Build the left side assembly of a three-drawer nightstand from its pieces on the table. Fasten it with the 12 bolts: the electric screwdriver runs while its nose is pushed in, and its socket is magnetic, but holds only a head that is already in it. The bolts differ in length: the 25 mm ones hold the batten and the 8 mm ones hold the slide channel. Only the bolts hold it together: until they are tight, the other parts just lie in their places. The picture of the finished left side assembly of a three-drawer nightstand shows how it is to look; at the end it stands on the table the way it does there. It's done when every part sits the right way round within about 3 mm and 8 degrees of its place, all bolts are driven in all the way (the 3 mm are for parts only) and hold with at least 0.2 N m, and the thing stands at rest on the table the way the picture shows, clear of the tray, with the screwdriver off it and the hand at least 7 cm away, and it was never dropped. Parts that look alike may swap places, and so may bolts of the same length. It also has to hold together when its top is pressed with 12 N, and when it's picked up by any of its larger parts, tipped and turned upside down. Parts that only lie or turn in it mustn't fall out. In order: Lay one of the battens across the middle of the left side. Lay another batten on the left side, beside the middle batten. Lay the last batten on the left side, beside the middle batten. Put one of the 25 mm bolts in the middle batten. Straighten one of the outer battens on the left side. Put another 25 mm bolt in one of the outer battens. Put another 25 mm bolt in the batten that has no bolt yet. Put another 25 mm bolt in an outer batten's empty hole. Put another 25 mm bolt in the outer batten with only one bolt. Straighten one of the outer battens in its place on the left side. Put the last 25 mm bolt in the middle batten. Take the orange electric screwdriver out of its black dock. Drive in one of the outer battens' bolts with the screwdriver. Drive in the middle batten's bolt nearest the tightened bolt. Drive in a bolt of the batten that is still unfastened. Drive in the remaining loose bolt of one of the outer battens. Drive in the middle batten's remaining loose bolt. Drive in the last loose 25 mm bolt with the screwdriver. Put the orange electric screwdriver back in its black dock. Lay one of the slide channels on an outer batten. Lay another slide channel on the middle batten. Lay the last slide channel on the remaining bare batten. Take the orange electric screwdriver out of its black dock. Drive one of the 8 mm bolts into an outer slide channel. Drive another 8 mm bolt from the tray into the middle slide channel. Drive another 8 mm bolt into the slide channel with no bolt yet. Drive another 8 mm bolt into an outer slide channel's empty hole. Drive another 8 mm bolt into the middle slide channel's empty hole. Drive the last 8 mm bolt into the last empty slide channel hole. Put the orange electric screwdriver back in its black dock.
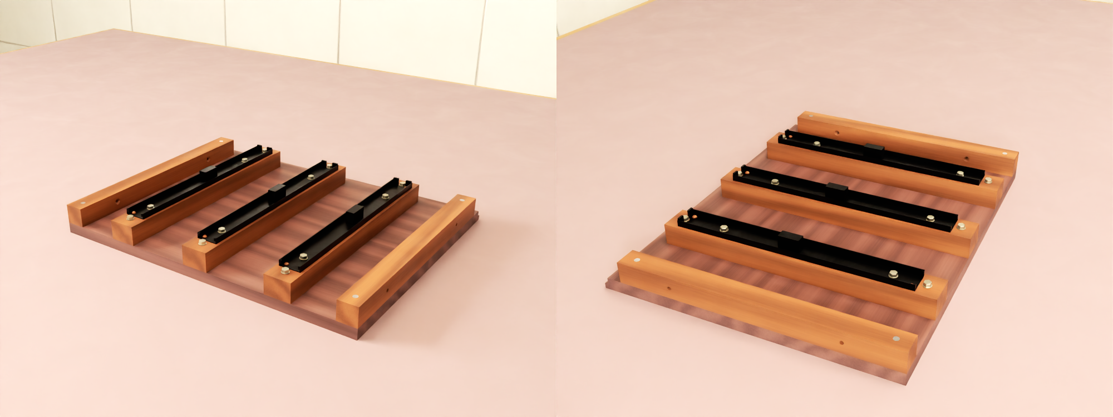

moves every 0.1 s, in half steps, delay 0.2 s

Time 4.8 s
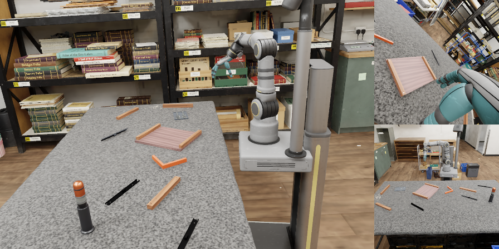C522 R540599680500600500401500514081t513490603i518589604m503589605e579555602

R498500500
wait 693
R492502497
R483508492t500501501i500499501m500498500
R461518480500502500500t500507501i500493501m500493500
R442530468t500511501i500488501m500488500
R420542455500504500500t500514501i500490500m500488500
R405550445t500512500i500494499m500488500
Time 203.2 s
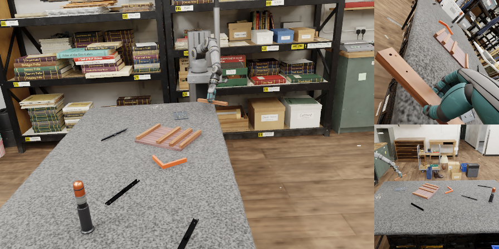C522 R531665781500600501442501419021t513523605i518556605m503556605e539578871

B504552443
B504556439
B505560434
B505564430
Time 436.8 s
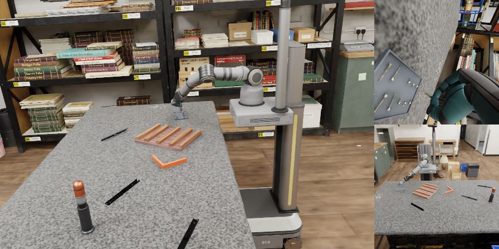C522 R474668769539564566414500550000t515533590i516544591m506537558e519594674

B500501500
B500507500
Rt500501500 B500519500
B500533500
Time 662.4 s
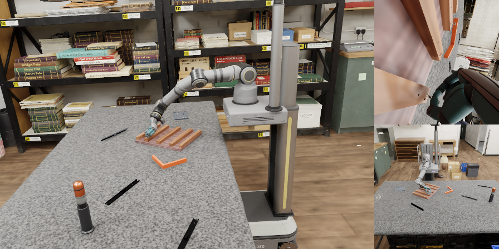C522 R427676664428564475533500406000t515533591i516543591m505537558e507599670

Rt500502499
R504500504
R504500504
R504502504
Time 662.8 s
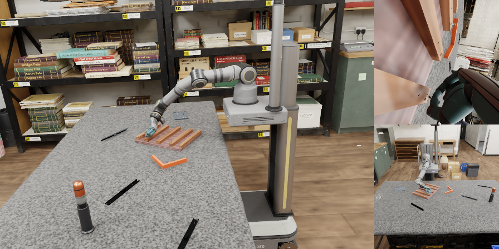C522 R427676664428564475533500406000t515533591i516543591m505537558e507599670

R504502504
hold
R502500504
hold
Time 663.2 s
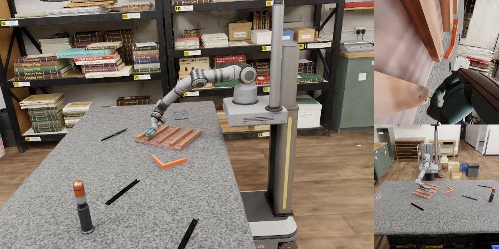C522 R428676664428564475533500406000t515533591i516543591m505537558e507599670

hold
hold
hold
hold
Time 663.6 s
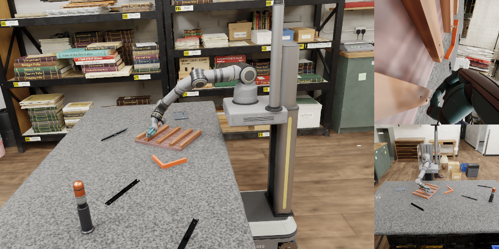C522 R428677664428564475533500406000t515533591i516543591m505537558e507598670

hold
Rt500501499i500499499
Rt500501500i500499500
Rt500499500i500501500
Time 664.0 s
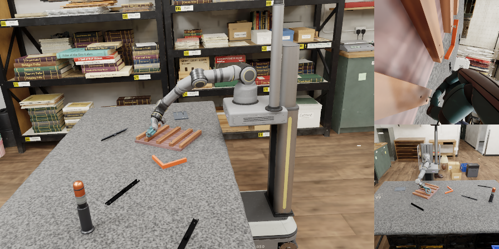C522 R428677664428564475533500406000t515533591i516543591m505537558e507598670

Rt500498500i500502500
Rt500497500i500503500
Rt500494500i499507500m500500502
Rt500496500m500500503
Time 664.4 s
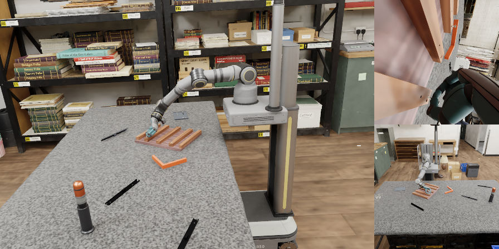C522 R428677664428564475533500406000t515532591i516544591m505537558e507598670

Rm500500503
Rm500500502
Rm500500502
hold
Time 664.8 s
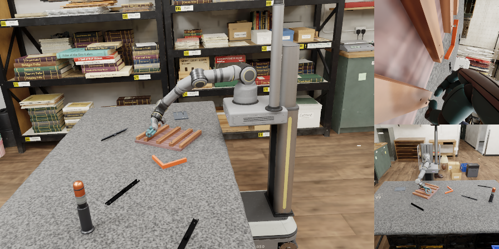C522 R428676664428564475533500406003t515528591i515550591m505537560e507598670

hold
hold
hold
hold
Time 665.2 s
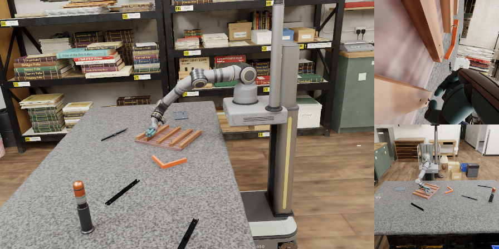C522 R428677664428564475533500406004t515527591i515551591m505537562e507598670

hold
hold
hold
hold
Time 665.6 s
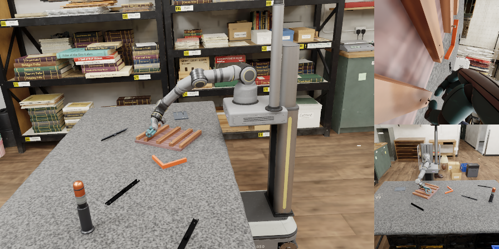C522 R428677664428564475533500406004t515527591i515551591m505537562e507598670

hold
hold
hold
hold
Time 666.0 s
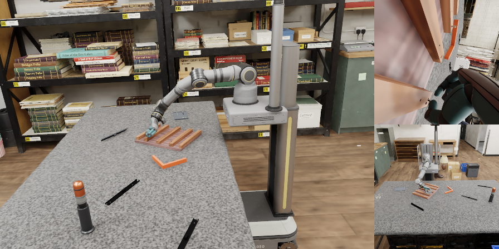C522 R428677664428564475533500406004t515527591i515551591m505537562e507598670

hold
hold
hold
hold
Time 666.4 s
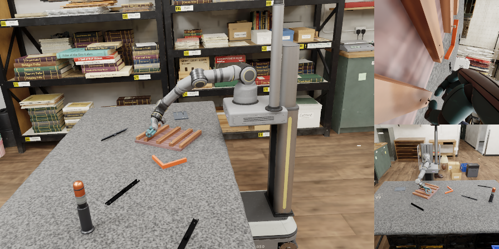C522 R428677664428564475533500406004t515527591i515551591m505537562e507598670

hold
hold
hold
hold
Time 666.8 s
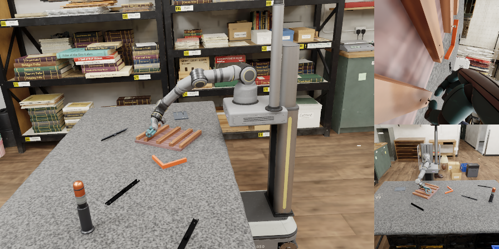C522 R428677664428564475533500406004t515527591i515551591m505537562e507598670

hold
hold
hold
hold
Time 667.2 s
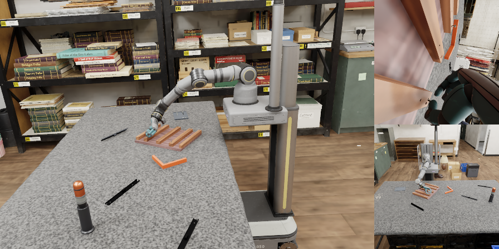C522 R428677664428564475533500406004t515527591i515551591m505537562e507598670

hold
hold
hold
hold
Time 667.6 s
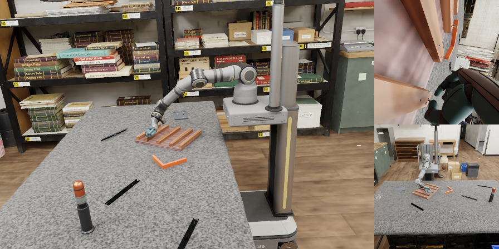C522 R428677664428564475533500406004t515527591i515551591m505537562e507598670

hold
hold
hold
hold
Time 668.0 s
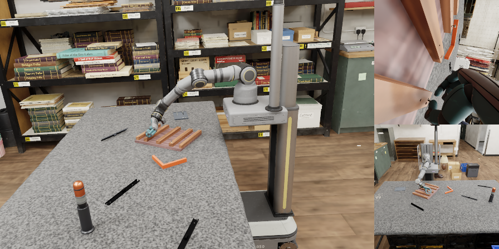C522 R428677664428564475533500406004t515527591i515551591m505537562e507598670

hold
hold
R500496500
R500490500
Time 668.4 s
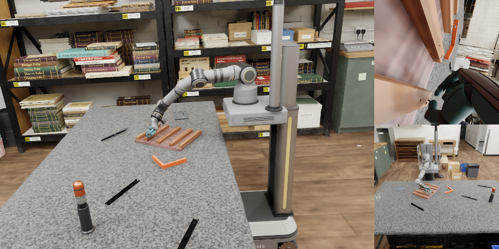C522 R428677664428564475533500406004t515527591i515551591m505537562e507598670

R500478502
R500466504
R500462502
R500462500
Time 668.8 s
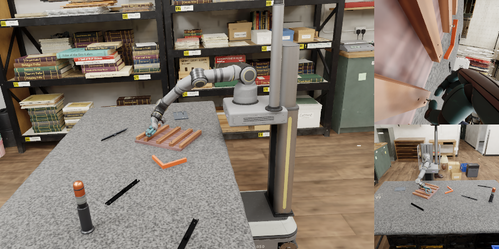C522 R428675664428564475533500406004t515527591i515551591m505537562e507598670

R500474500
hold
hold
hold
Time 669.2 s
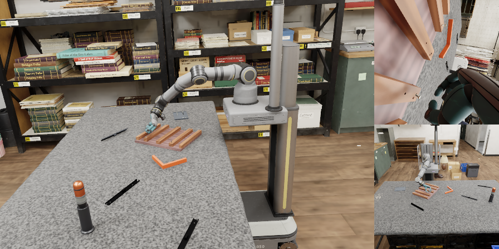C522 R428670664428564475533500406004t515527591i515551591m505537562e507593669

hold
hold
hold
hold
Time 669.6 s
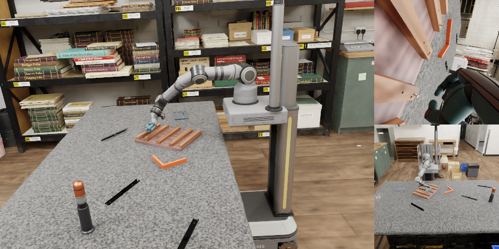C522 R428669664428564475533500406004t515527591i515551591m505537562e507593669

hold
hold
hold
hold
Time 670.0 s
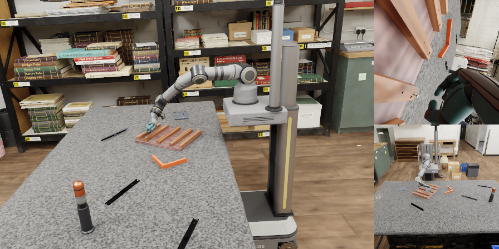C522 R428669664428564475533500406004t515527591i515551591m505537562e507593669

hold
hold
hold
hold
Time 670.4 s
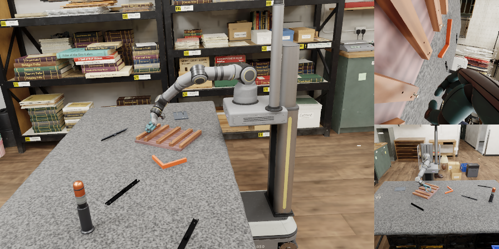C522 R428669664428564475533500406004t515527591i515551591m505537562e507593669

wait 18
R500498500
hold
hold
R500496502
hold
hold
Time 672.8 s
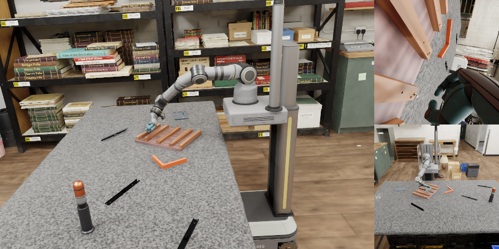C522 R428669664428564475533500406004t515527591i515551591m505537562e507593669

hold
hold
R500500500
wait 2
Ri500501501
Rt500495505i499508508m500500508
Rt500482513i500522514m499510527
Rt500471513i501530511m498534539
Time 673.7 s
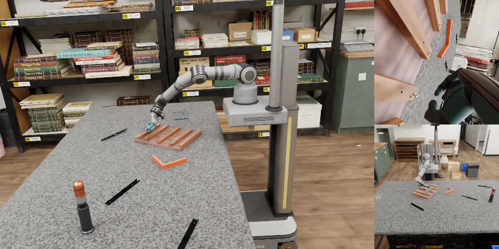C522 R428669664428564475533500406004t515527591i515551592m505537563e507593669

Rt500469506i503526504m499546531
Rt499480500i503517499m500540515
Rt498490499m500522503
Rt498495499m500511500
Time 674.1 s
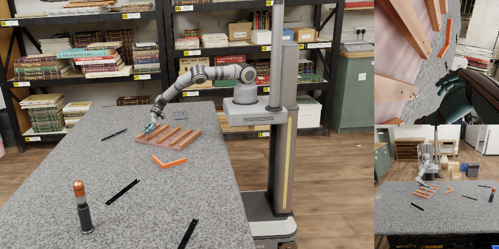C522 R428669664428564475533500406070t515496605i516584605m503573604e507593669

hold
hold
hold
Rt500502501i500498501m500498500
R500498502500504500500t500507501i500493501m500492500
